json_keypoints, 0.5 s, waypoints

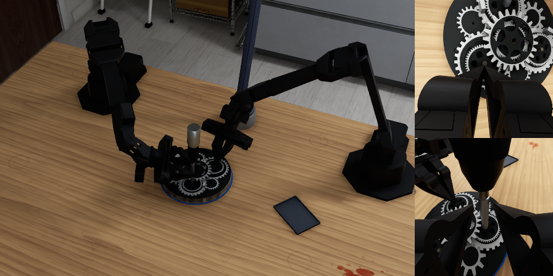R 346 -6 87, -35 76 -54, 92 38 -6, 30. L 241 24 43, 37 -16 -92, -5 -99 16, 0. Camera 1323 502 1231, -66 -31 -68, -41 91 -1
{"right": {"points": [388.6, -97.9, 151.3, 323.2, -15.8, 88.1, 369.1, 3.4, 85.1]}, "left": {"points": [197.3, 43.6, 152.9, 240.9, 14.1, 44.6, 242.0, 33.8, 41.5]}}

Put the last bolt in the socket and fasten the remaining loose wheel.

{"right": {"points": [334.9, -105.5, 153.0, 322.0, -2.4, 88.1, 370.9, -8.3, 87.7]}, "left": {"points": [197.1, 43.5, 153.1, 240.7, 13.8, 44.8, 241.8, 33.6, 41.7]}}
